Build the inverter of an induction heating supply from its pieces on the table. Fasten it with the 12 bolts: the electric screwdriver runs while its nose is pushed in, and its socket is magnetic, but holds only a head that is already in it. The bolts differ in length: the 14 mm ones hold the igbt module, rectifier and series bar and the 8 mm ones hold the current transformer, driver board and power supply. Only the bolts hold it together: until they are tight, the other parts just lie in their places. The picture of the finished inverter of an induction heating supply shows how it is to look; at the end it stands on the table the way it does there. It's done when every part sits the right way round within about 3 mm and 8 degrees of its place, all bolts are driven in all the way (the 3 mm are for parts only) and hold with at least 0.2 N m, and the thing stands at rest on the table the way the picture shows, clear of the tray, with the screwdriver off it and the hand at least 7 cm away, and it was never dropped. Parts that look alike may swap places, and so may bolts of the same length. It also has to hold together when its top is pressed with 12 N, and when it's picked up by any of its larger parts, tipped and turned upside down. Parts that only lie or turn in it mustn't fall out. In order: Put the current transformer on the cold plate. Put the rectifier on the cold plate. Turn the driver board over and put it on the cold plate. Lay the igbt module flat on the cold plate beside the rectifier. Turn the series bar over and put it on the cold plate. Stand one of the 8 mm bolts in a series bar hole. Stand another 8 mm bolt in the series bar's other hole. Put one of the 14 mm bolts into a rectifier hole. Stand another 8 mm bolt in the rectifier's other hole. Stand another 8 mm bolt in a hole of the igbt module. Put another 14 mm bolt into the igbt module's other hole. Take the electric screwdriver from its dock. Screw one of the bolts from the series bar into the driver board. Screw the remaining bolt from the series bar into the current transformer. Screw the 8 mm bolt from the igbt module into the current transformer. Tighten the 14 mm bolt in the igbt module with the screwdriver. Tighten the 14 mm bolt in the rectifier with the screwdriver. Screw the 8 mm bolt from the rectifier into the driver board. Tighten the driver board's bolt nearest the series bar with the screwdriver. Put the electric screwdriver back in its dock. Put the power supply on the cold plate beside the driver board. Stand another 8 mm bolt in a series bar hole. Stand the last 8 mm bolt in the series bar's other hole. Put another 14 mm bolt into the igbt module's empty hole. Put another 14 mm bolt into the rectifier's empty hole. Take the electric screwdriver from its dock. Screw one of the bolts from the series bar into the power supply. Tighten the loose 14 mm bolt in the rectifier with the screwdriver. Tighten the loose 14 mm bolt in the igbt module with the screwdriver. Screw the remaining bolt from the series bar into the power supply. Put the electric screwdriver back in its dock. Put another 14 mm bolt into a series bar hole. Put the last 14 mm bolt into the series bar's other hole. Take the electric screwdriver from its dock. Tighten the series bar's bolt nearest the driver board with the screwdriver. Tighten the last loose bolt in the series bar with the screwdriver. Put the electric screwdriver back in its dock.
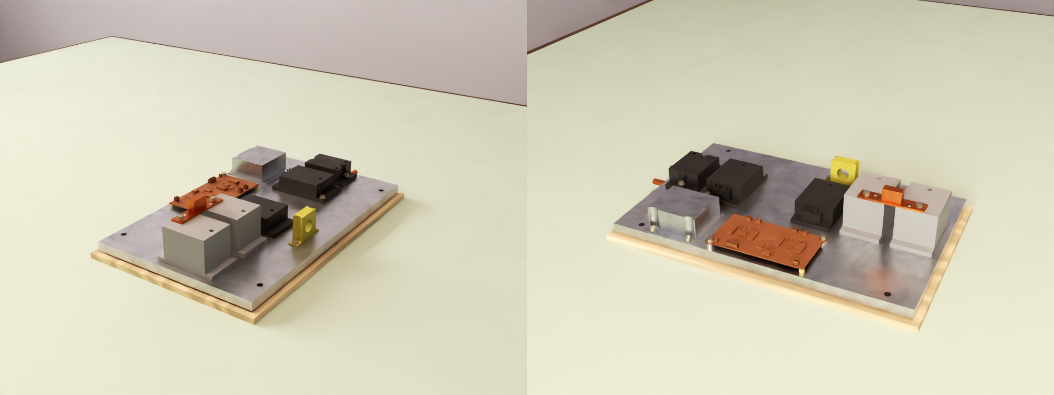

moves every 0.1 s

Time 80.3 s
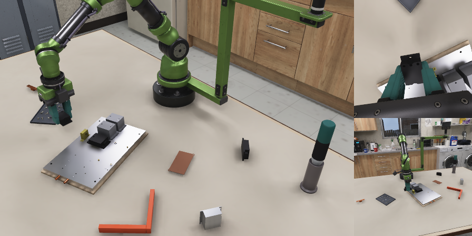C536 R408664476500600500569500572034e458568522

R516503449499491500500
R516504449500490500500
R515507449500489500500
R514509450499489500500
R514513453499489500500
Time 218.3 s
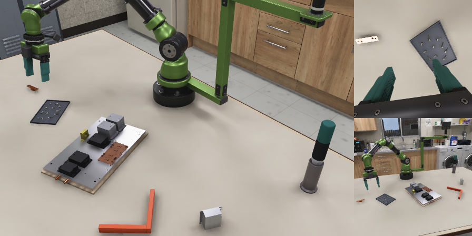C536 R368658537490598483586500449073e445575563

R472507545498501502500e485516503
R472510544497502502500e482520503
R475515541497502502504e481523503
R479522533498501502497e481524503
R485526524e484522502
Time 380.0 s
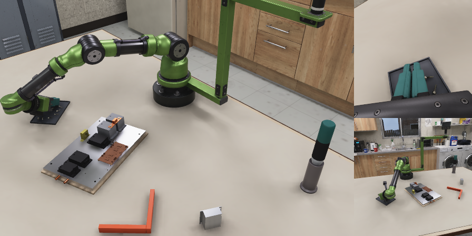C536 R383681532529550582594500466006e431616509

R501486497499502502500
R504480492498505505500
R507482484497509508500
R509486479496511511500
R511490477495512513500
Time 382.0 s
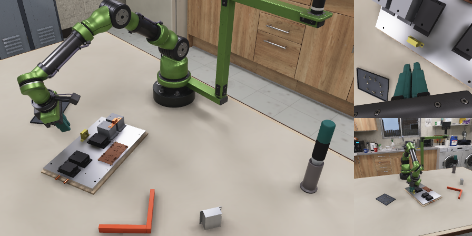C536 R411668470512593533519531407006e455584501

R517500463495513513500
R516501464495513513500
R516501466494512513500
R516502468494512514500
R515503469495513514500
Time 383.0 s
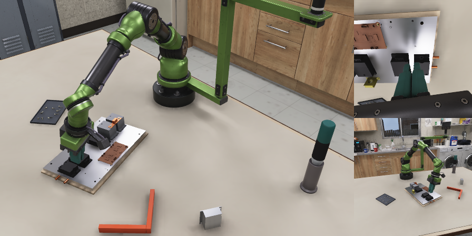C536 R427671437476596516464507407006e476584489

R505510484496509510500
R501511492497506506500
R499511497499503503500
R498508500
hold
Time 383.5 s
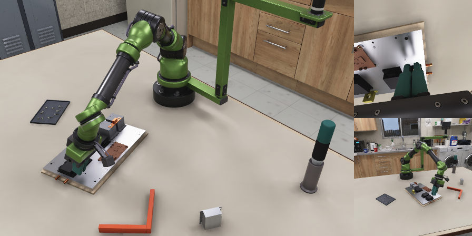C536 R428676432468593515455499411006e480588485

hold
hold
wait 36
R499501501
R498502501
hold
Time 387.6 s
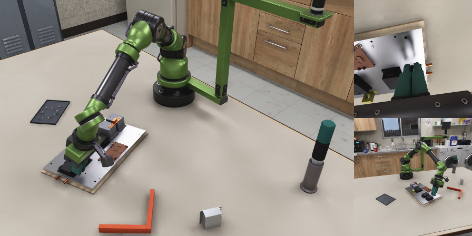C536 R427677433468593515455499411006e480588485

R499501500
R500503500
R500505500
R500506500
R500506500
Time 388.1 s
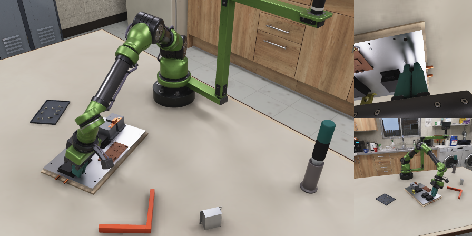C536 R427679433468593515455499411006e479589484

hold
hold
hold
hold
hold
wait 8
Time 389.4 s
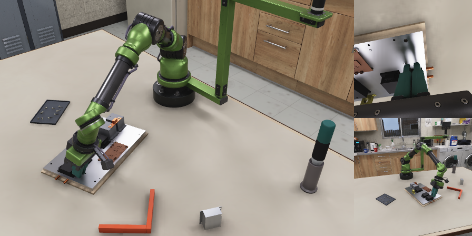C536 R427679433468593515455499411006e479589484

hold
hold
hold
hold
hold
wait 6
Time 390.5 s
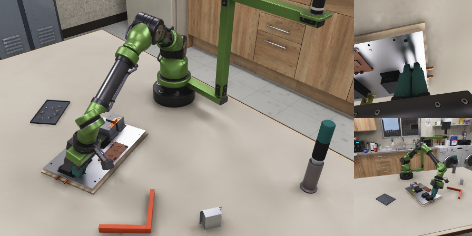C536 R427679433468593515455499411006e479589484

hold
hold
hold
hold
hold
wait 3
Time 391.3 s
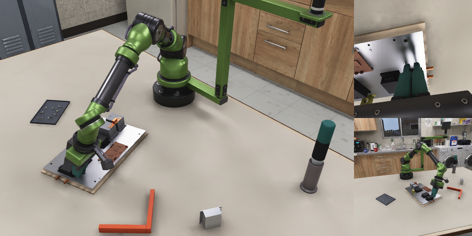C536 R427679433468593515455499411006e479589484

hold
hold
hold
hold
hold
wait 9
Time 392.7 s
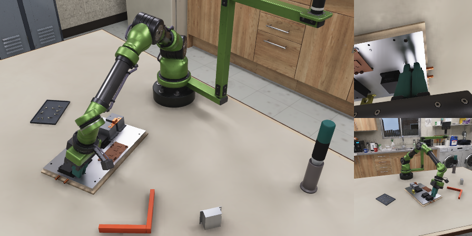C536 R427679433468593515455499411006e479589484

hold
hold
hold
hold
hold
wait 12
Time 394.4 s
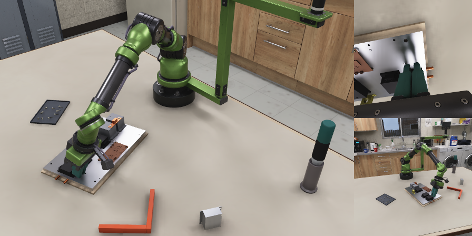C536 R427679433468593515455499411006e479589484

hold
hold
hold
hold
hold
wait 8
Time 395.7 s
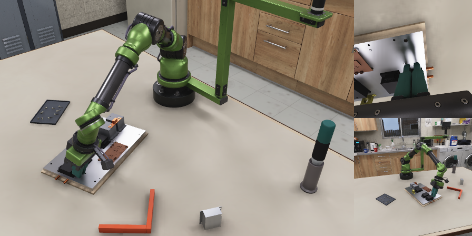C536 R427679433468593515455499411006e479589484

hold
hold
hold
hold
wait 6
R500501500500500500514
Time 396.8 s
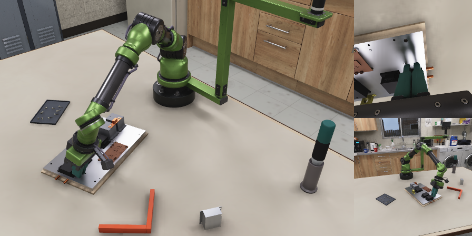C536 R427679433468593515455499411006e479589484

R500501500500500500505
hold
hold
hold
R501493499499500500500
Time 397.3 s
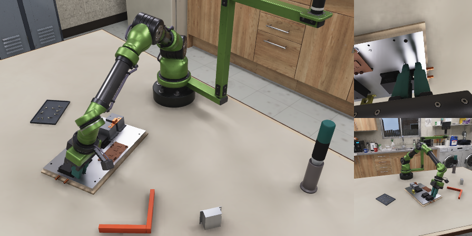C536 R427679433468593515455499411011e479589484

R503483498499499500500
R500476503497495500500
R494475512494490500500
R488479521491487500500
R485485525490486500500
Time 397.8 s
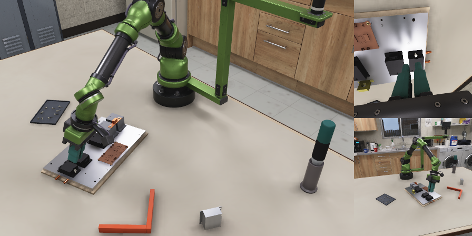C536 R424668439466594500469489405011e480577494

R482489529490486501500
R480490533490486501500
R478492537490486502500
R475494540490486503500
R474496542492488505500
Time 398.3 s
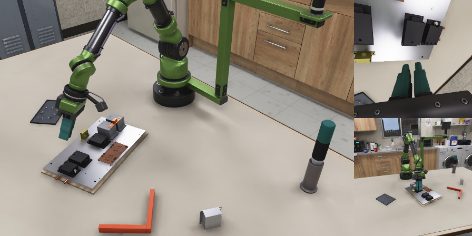C536 R412664458466590474496471404011e474564516

R474497543493490506500
R475498542494491506500
R475498541496493506500
R475499541497494507500
R475500542498494508500
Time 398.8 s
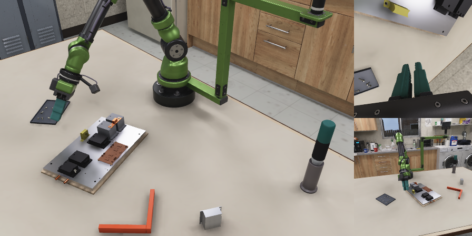C536 R399663480460583461514463408011e466561536

R474502544499495509500
R472503546500496511500
R473503545502497512500
R476503540503498512500
R479505535504498511500
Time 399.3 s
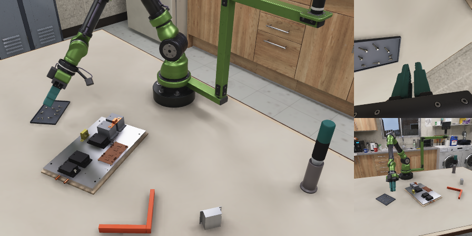C536 R386664502447574459527470409011e459564556

R480506533505499511500e495504506
R480509534507499513500e494502492
R480511533508499515500
R481515531509499515500e485508484
R484519527510500514500
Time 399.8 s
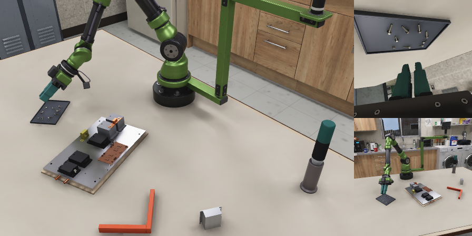C536 R375671519430564467535490407011e454567554

R489522519508500511500
R493523513506500507500
R496518507
R499511502501500501500
R500505500
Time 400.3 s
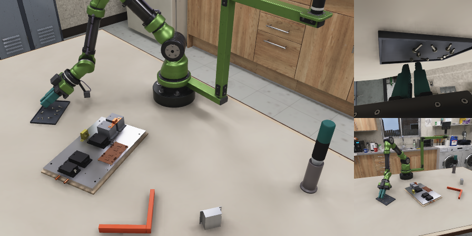C536 R373680524425559471536500407011e445574551

hold
hold
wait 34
R500502500
R500505500
R500506500
